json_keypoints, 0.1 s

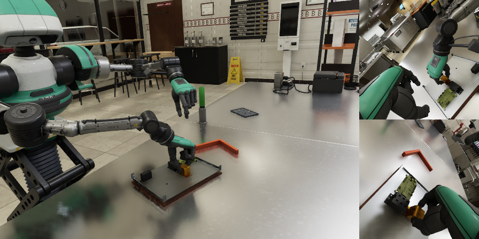R 615 144 39, 16 -4 -99, 32 95 1, 6, tips 17 32 124, 17 61 124, 7 45 63, -11 43 56, -22 42 51. L 559 251 194, 14 -10 -98, -81 57 -18, 31, tips 15 -15 124, 15 -78 125, 6 -44 74, -10 -41 66, -22 -39 59. Base. Camera 1040 -516 484, -52 79 -32, 85 53 -6
{"right": {"points": [596.5, 148.8, 157.8, 611.3, 132.0, 39.2, 619.4, 156.3, 39.5], "thumb": [16.8, 32.3, 123.8], "index": [16.8, 60.8, 124.1], "middle": [6.8, 45.1, 62.7], "ring": [-10.7, 42.8, 55.6], "little": [-21.5, 41.9, 51.0]}, "left": {"points": [541.3, 263.2, 312.3, 538.0, 265.7, 189.7, 579.2, 236.9, 198.6], "thumb": [14.7, -15.1, 124.0], "index": [15.4, -78.4, 125.2], "middle": [6.3, -43.7, 74.4], "ring": [-9.8, -40.5, 66.0], "little": [-21.6, -39.0, 59.3]}, "base": [0.0, 0.0, 0.000]}

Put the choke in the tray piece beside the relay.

{"right": {"points": [596.3, 149.1, 157.2, 612.0, 135.0, 38.6, 618.3, 153.9, 38.9], "thumb": [19.7, 51.6, 117.1], "index": [19.1, 43.1, 117.0], "middle": [6.8, 45.2, 62.7], "ring": [-10.8, 42.8, 55.5], "little": [-21.3, 41.7, 51.2]}, "left": {"points": [541.4, 263.3, 312.3, 538.1, 265.8, 189.7, 579.1, 237.0, 198.6], "thumb": [14.6, -15.2, 124.0], "middle": [6.3, -43.7, 74.5], "ring": [-9.6, -40.5, 65.1], "little": [-21.5, -38.9, 59.3]}, "base": [0.1, 0.0, 0.000]}
